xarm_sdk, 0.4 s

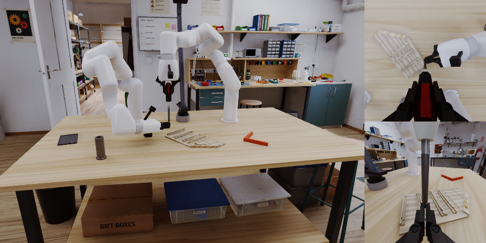R 373 -164 855, -34 93 -10, 94 34 0, 2. L 367 -144 1049, 1 0 -100, 0 -100 0, 28. Camera 1562 -283 1245, -94 17 -30, 17 98 0
right.set_servo_cartesian([372.9, -163.8, 855.1, 179.2, -84.1, 110.9])
right.set_gripper_position(17)
left.set_servo_cartesian([366.8, -144.2, 1049.5, 179.9, -0.5, -0.2])
left.set_gripper_position(270)

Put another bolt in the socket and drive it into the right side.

right.set_servo_cartesian([372.9, -163.7, 855.2, 179.2, -84.1, 110.9])
right.set_gripper_position(0)
left.set_servo_cartesian([368.8, -144.1, 1048.3, 179.8, -0.6, -0.2])
left.set_gripper_position(1)
